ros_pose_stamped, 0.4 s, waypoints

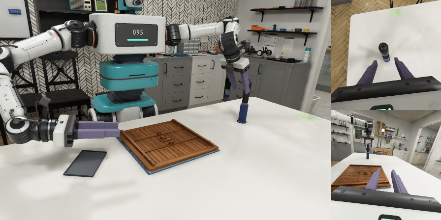R 483 -231 149, 25 96 -9, 97 -26 0, 40. L 391 428 185, -2 49 -87, 100 4 0, 64. Base. Camera 1107 -431 457, -80 49 -35, 51 86 3
right_pose: {position: {x: 0.4827, y: -0.2307, z: 0.1486}, orientation: {x: -0.585, y: -0.449, z: -0.535, w: 0.412}}
right_gripper: {position: 0.0402}
left_pose: {position: {x: 0.3905, y: 0.4284, z: 0.1852}, orientation: {x: -0.672, y: -0.696, z: -0.176, w: 0.183}}
left_gripper: {position: 0.0641}
base: {forward: 0.0000, left: 0.0000, turn_left: 0.000}

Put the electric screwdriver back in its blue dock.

right_pose: {position: {x: 0.4827, y: -0.2309, z: 0.1489}, orientation: {x: -0.585, y: -0.449, z: -0.535, w: 0.412}}
left_pose: {position: {x: 0.3906, y: 0.4169, z: 0.1904}, orientation: {x: -0.672, y: -0.696, z: -0.174, w: 0.182}}
